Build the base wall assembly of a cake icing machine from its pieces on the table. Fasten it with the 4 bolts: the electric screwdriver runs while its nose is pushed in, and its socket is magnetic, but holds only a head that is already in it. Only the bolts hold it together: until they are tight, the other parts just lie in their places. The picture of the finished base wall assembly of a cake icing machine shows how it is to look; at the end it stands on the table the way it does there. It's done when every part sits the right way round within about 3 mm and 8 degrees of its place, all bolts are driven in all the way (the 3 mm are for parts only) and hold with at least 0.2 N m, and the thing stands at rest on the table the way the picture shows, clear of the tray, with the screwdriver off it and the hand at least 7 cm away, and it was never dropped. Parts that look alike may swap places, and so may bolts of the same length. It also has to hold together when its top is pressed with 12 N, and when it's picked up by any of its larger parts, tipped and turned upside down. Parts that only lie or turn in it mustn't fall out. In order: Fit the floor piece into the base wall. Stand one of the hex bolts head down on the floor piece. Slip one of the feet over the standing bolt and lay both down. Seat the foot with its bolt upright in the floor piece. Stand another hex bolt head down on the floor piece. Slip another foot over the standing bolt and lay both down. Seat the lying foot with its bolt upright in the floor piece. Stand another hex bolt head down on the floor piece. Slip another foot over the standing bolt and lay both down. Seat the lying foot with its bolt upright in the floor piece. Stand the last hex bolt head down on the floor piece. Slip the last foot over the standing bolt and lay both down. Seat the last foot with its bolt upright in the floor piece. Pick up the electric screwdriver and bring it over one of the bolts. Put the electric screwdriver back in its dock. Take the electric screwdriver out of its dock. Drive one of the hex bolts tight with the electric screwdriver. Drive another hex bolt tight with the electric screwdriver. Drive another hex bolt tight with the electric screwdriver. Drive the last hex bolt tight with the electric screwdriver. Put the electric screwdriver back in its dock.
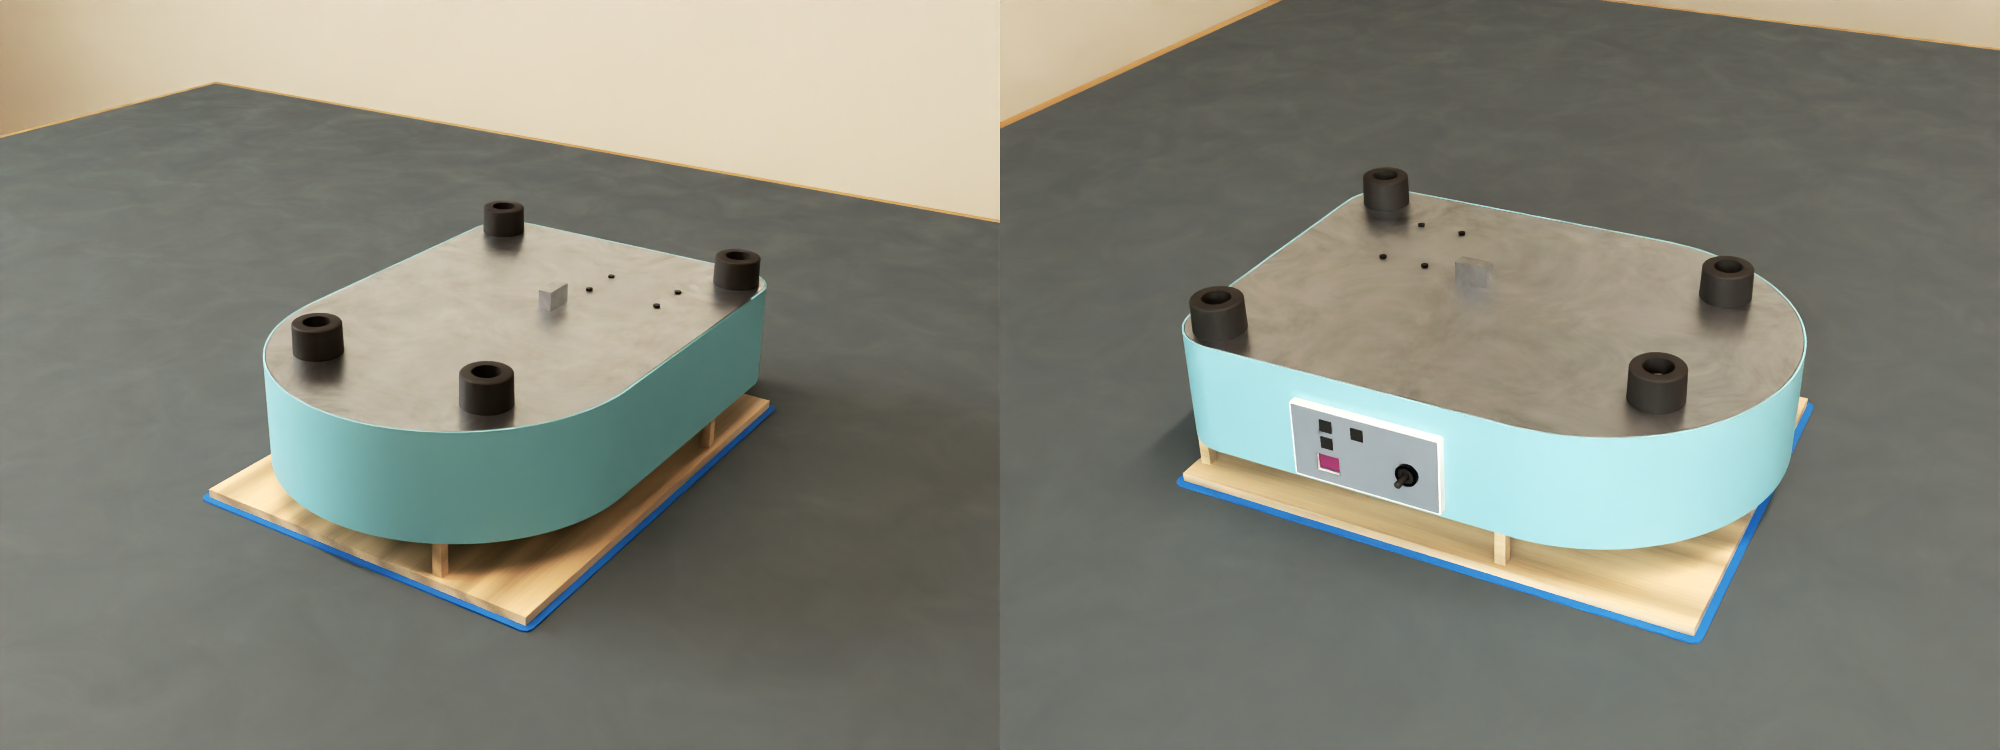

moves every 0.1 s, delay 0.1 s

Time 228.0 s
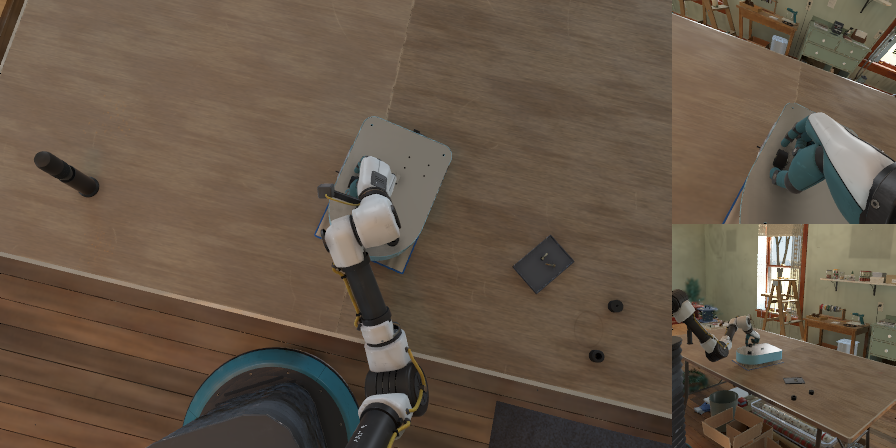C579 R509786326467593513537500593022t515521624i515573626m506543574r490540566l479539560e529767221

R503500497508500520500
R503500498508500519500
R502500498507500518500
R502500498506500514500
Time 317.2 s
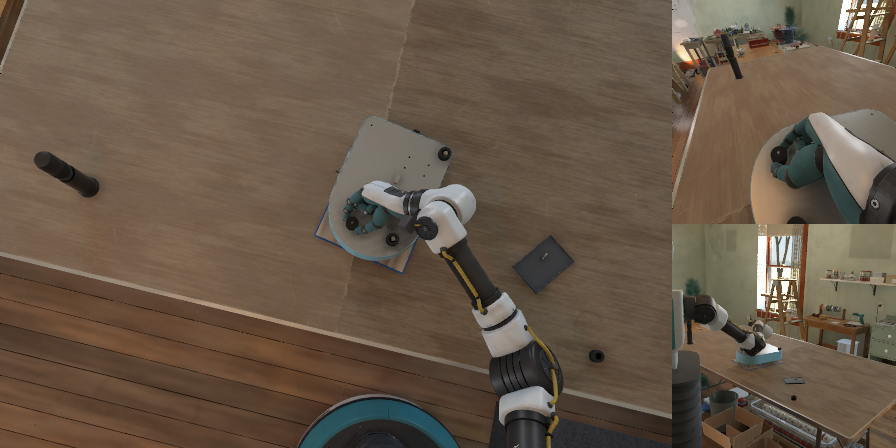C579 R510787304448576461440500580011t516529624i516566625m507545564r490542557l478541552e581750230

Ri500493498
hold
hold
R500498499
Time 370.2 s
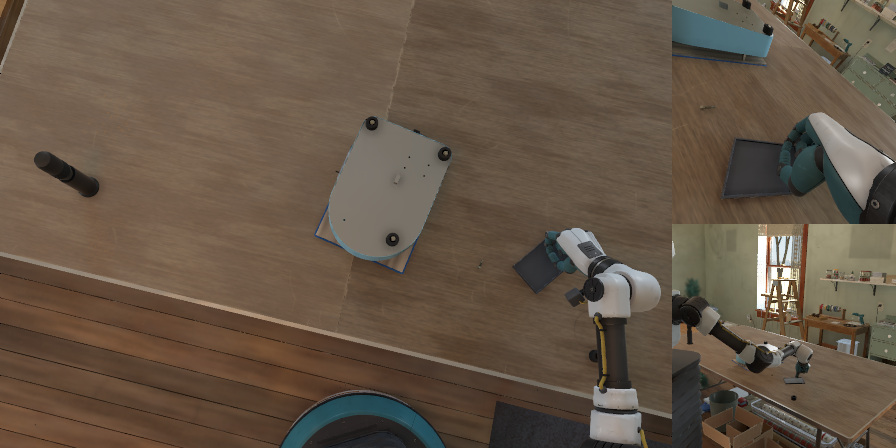C579 R617807290481598500472495596000t518543604i519552606m507545563r490543556l478542551e615751190

Rt502514491
hold
hold
Ri503487491
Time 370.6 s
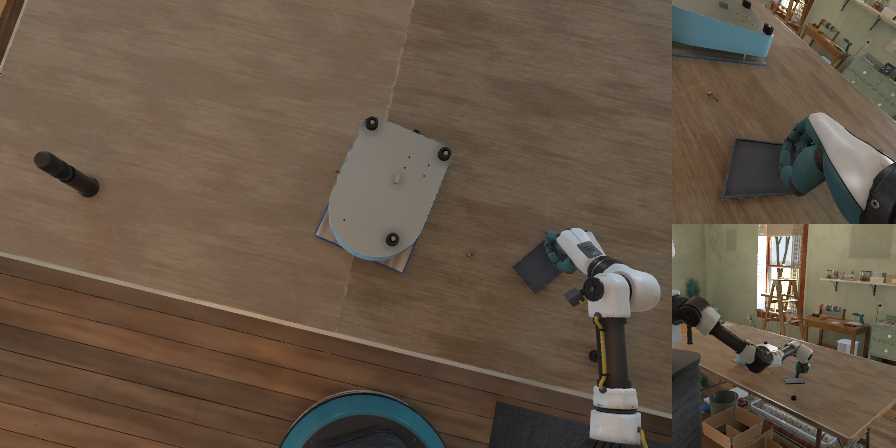C579 R616808290481598500472495596000t518543605i519552606m507545563r490543556l478542551e615751190

R500497499
R504494500t502509494i502491494m500500502r500500502l501500501
R510490503t500499499i500501499m500500504r500499504l501499503
R516486505t500491502i499509501m500499510r500498508l501498507
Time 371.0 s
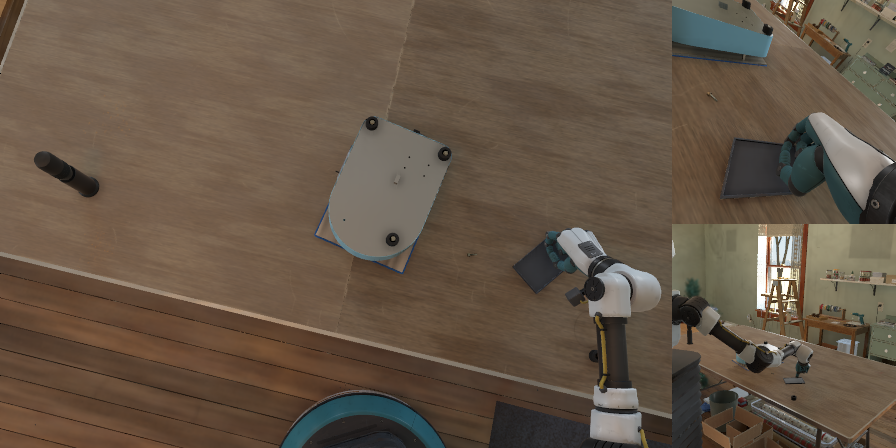C579 R617807290481598500472495596000t518543605i519552606m507545563r490543556l478542551e615751191

R520484505t500490503i499510501m500499506r500499505l500498505
R518486504t500492502
R513490503i499503501m499500502r500500502l500500502
R506494501m499500504
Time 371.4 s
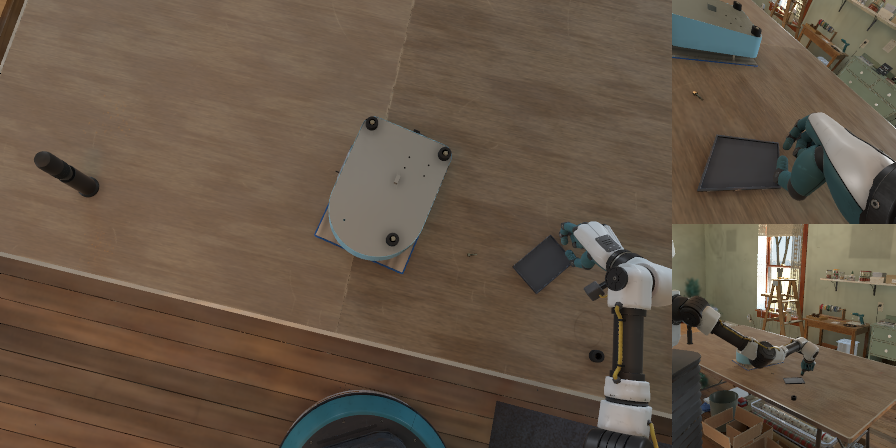C579 R624802293481598500472495596004t518534607i518561607m507544571r490541563l478539557e615746195

Rr500500502
R499497499r500500502l501500501
hold
Rr500499501l500500501
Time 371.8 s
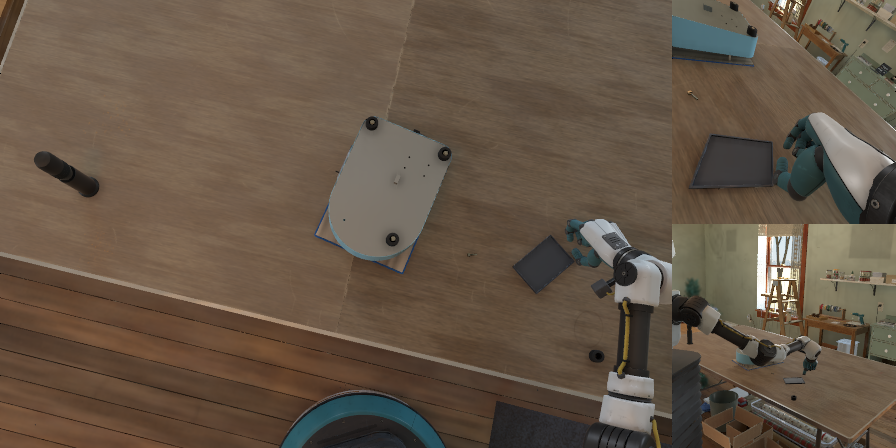C579 R626801294481598500472495596005t518533606i518562608m506543574r490541565l478539558e615745197

hold
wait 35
R500495496500502500500t500497500i500502500
R500491493499504499500
R501486490498507499500t499494501i499505499
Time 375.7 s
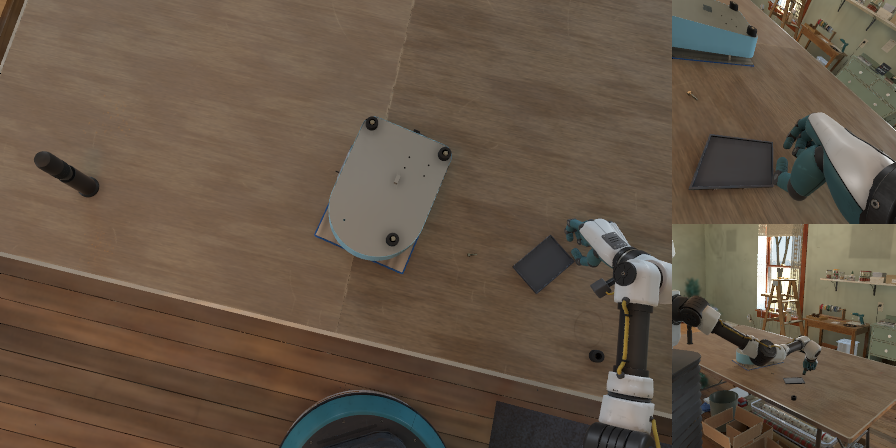C579 R626801294481598500472495596006t518532606i518563608m506543574r490540566l478539560e615745196

R500482486497510499500
R500483486497511500500t499495501i499505500
R499489489498508500500t500497499
R499494494499505500500
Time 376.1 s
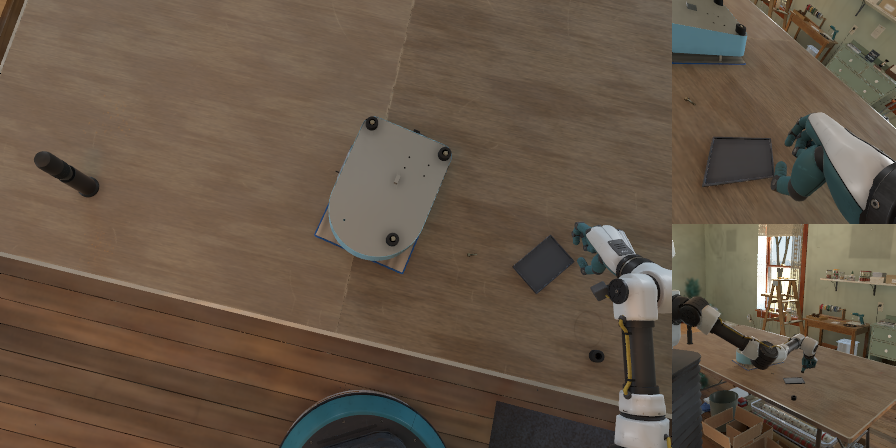C579 R627796289482598498484499599015t517526607i517568607m506543575r490540566l478539560e622744188

hold
hold
hold
hold
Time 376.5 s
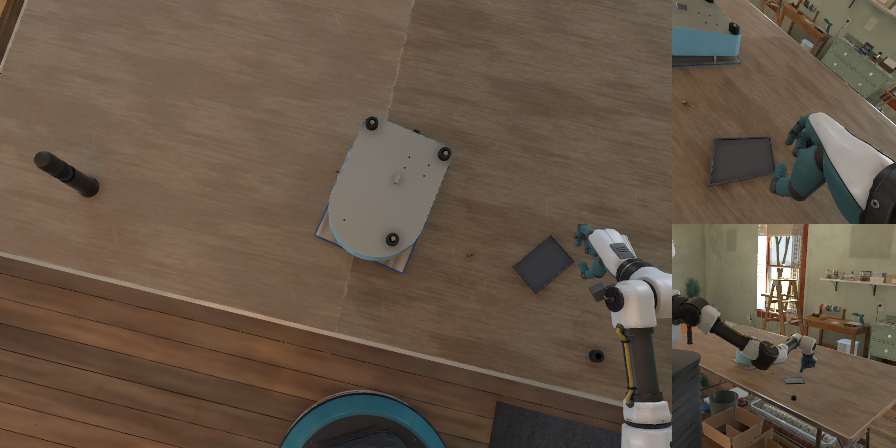C579 R627795288482598498489500599017t517524606i517570608m506543575r490540566l478539560e624743186

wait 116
R496498498t500501500i500498499
R488497496500501500500t500504499i501495498m500500498r500500498l501500499
R477495494500502500500t501509498i502492497m500500497r500500497l501500497
R467493492500503500500t501514496i502488495m501500497r500500497
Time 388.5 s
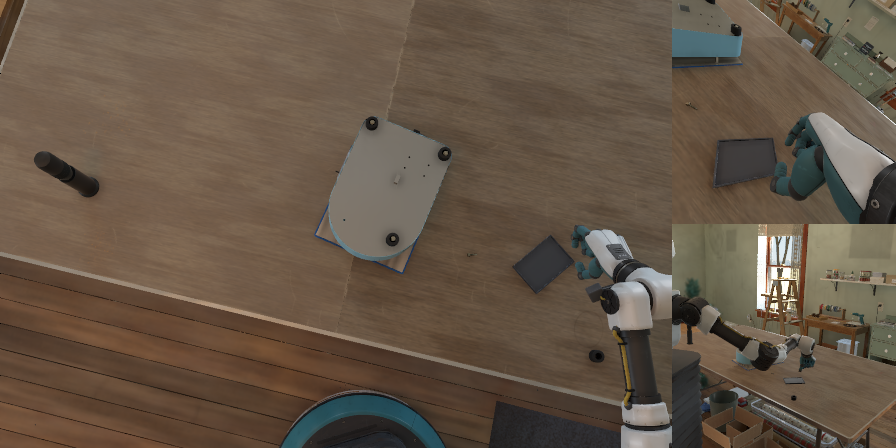C579 R624795287482598498490500599013t517526606i517567607m506543573r490540565l479539559e624744185

R461493491500504500500t501512496i501490496m501500497r500500497l500500497
R460495491500504500500t501511496i501490496m500500497r500500497l500500498
R467499493500503500500t501505499i501495500m500500497r500500497l501500498
R481506496t501506498i501494499m500500497r500500497l501501498
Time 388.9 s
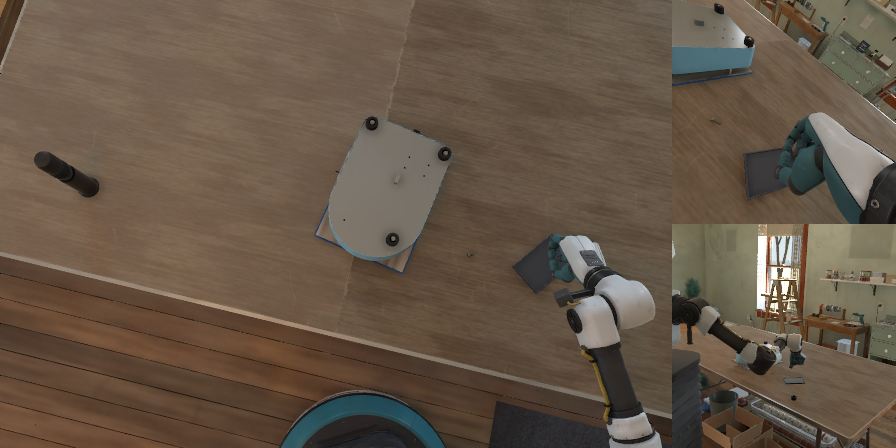C579 R611793285483598499494500600000t518540602i519555602m507543570r490540562l479539556e625747180

R492509498t501506498i501494499m500500497r500501497l500501498
Rt499493504i498506505m500500505r500500504l500500504
hold
Rm500500503l500500503
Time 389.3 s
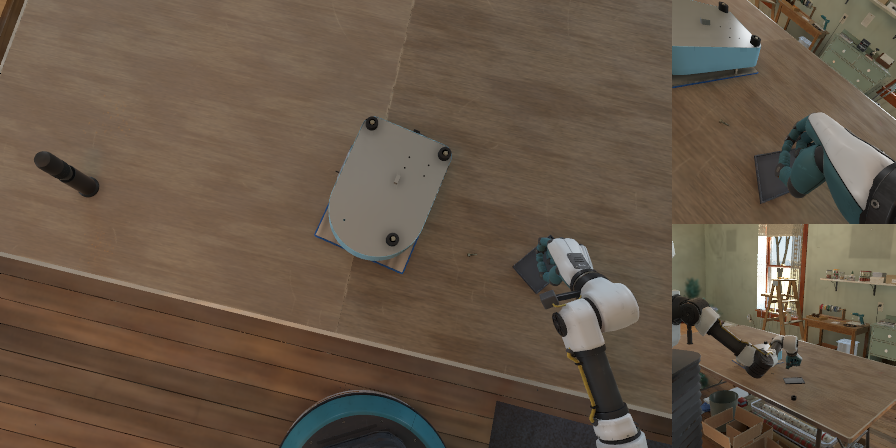C579 R606796284482598499495500600000t518539604i519555606m507543570r490540561l479540556e622751180

R499498499m500500502r500500502l500500502
Rm500500502r500500502
B503505500
B510517501
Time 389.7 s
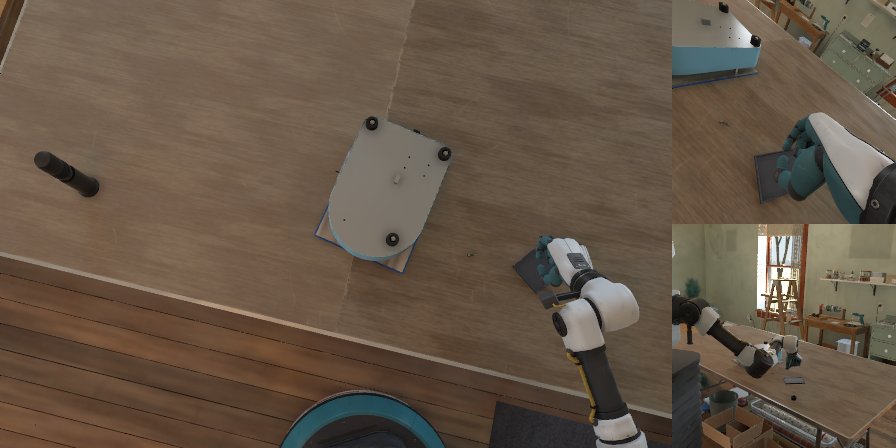C579 R606796284482598499495500600001t518535606i518560608m507543573r490540565l479540559e622751180

B517531502
B522540503
B524541503
B521536503
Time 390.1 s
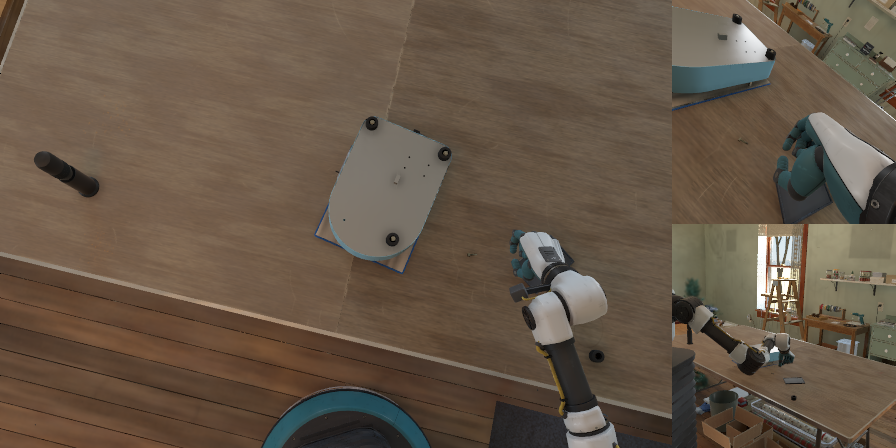C579 R589795288483598499495500600002t518534606i518560608m507543574r490540566l479540559e608751183

B514525502
hold
R506499497500500501500
hold
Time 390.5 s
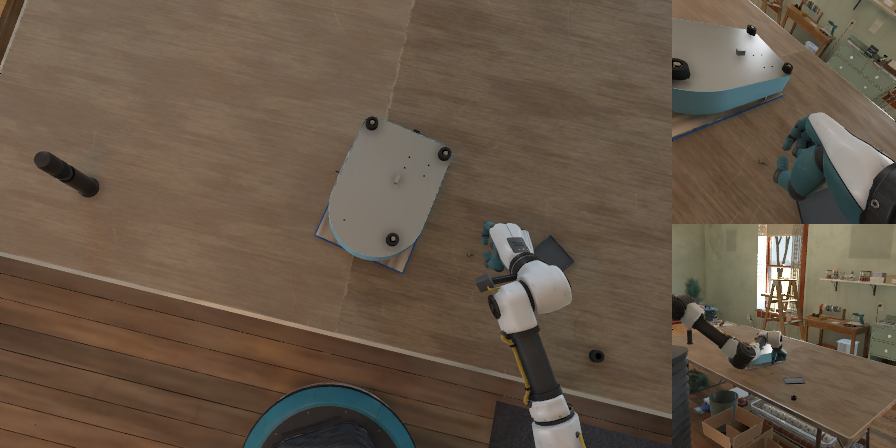C579 R579795291483599499494500600002t518534606i518560608m507543574r490540566l479540559e596750187

hold
hold
hold
hold
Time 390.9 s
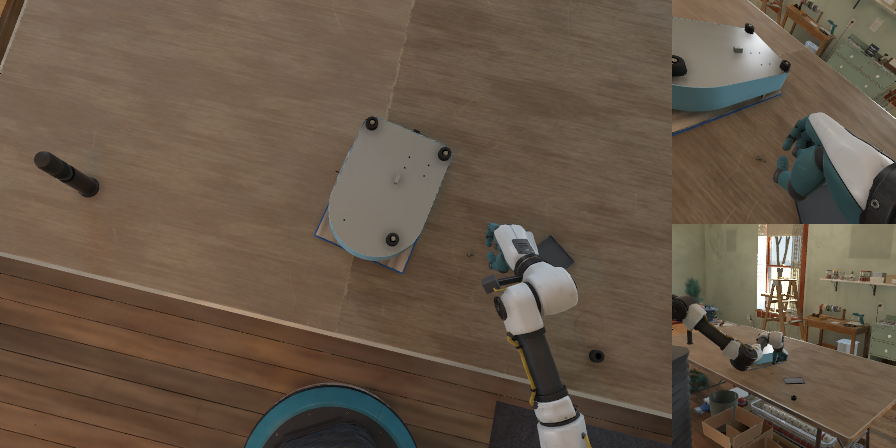C579 R580796291482598498494501600002t518534606i518560608m507543574r490540566l479540559e596751187

hold
hold
hold
hold
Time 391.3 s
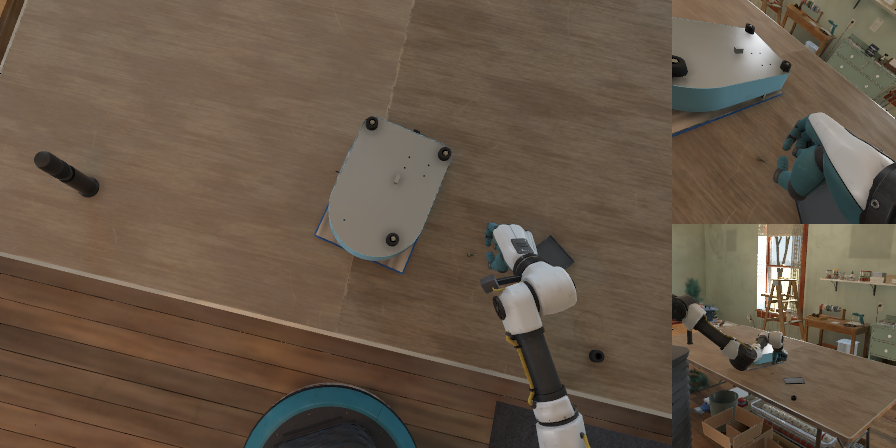C579 R580796291482598498494501600002t518534606i518560608m507543574r490540566l479540559e596751187

hold
R499500499
R499507499
R499515499
R499523499
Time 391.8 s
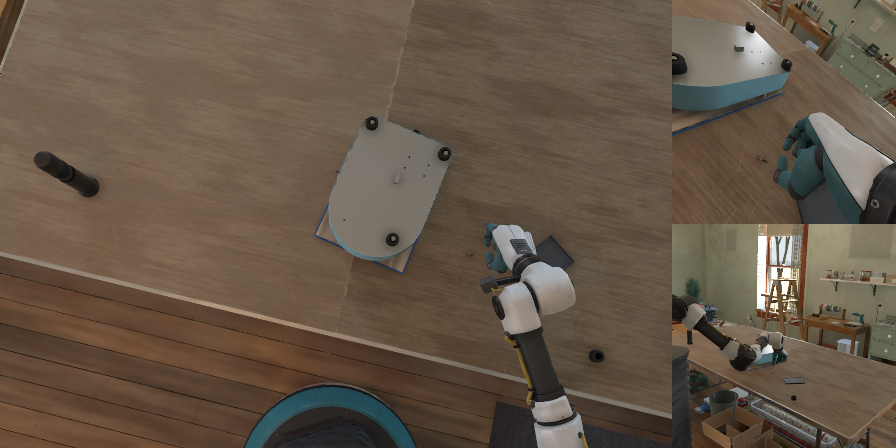C579 R580798291482598498494501600002t518534606i518560608m507543574r490540566l479540559e596752187

R498525499
R498521499
R499513499
R499506499
